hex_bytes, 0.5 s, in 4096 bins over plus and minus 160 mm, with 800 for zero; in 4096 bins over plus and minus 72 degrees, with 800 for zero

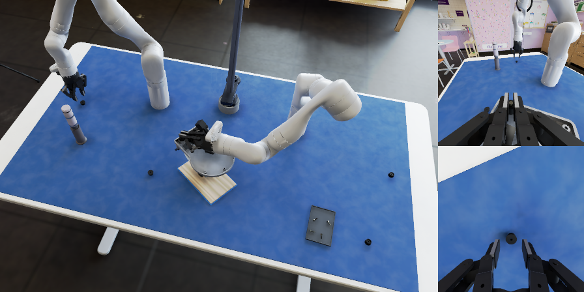R -644 1247 1197, -1 100 0, 56 0 83, 38. L -108 1086 834, -83 30 46, 48 0 88, 7. Camera 1309, 1 81 59, 100 -2 0

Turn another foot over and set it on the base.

7BA81493C8008008008E0800800800800800800E98
